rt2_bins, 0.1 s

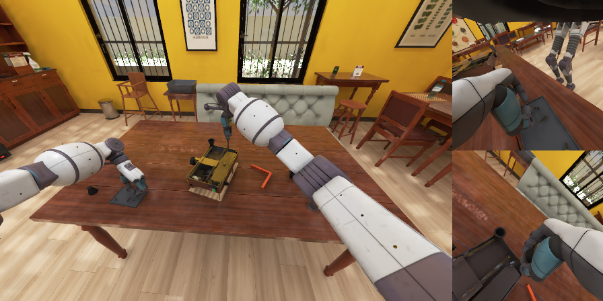R 921 -10 223, -14 -9 -99, 99 0 -14, 22, tips 21 31 152, 33 75 154, 8 74 154. L 675 443 29, -27 0 -96, 29 95 -8, 2, tips 24 -42 133, 27 -74 136, 9 -55 92. Base. Head 0 38. Camera 217 0 662, 79 0 -62, 0 -100 0

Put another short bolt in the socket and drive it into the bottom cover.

0 127 128 128 128 127 128 239 128 128 128 128 128 128 128 128 128 128 128 128 128 128 128 252 128 128 128 128 128 128 128 128 128 128 128 128 128 128
